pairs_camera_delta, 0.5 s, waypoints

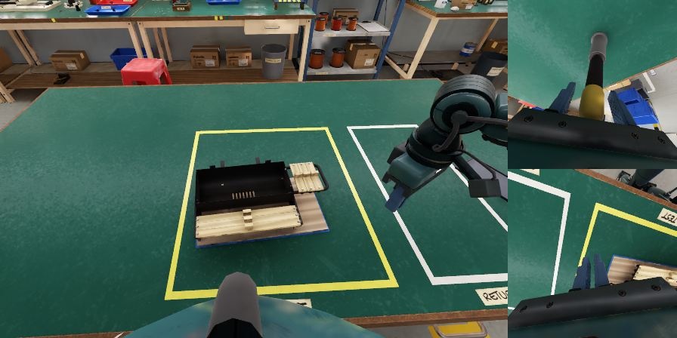R 269 64 467, -1 71 70, -84 38 -39, 9. L -686 27 454, -28 38 88, -78 45 -44, 61. Base. Camera 522, 0 -71 -71

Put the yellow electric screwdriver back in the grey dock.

R: position x=+0 y=+0 z=+0 grip=+1 | L: position x=+5 y=-14 z=-23 rotation rx=-0.1 ry=+0.0 rz=+0.0 grip=+1 | base forward=+0 left=+0 turn_left=+0.0
